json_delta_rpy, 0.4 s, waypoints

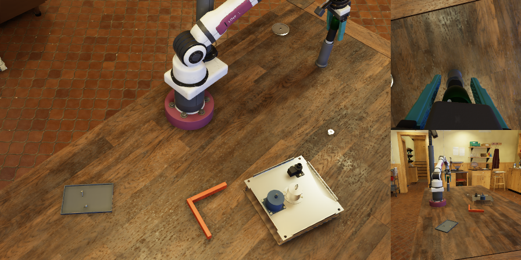R 183 553 909, 8 22 -97, 95 -32 0, 54. Camera 673 -657 1880, -42 44 -79, 70 71 2

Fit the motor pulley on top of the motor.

{"arm": {"position": {"x": -0.4, "y": -1.3, "z": 3.6}, "rotation": {"roll": 0.2, "pitch": 0.0, "yaw": 0.0}, "grip": 0.69}}
